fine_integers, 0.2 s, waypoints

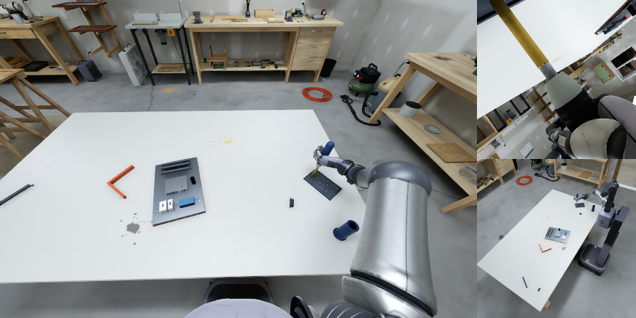R 632 -374 901, 99 -8 -8, 6 98 -17, 0, tips 14 55 98, 17 60 105, 4 33 102, -10 44 101. Base. Head 0 50. Camera 128 -2 1436, 65 0 -76, 0 -100 0
63248,-37389,90061,-764,16515,-1866,0,1387,5485,9833,1744,6017,10465,419,3261,10250,-1036,4376,10071,0,0,0,-11,8655

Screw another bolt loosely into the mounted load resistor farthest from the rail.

62880,-38265,89955,1063,16585,-3664,0,1575,6826,8972,1666,5309,10318,419,2862,9974,-1036,4583,10172,44,-23,-1,-4,8655
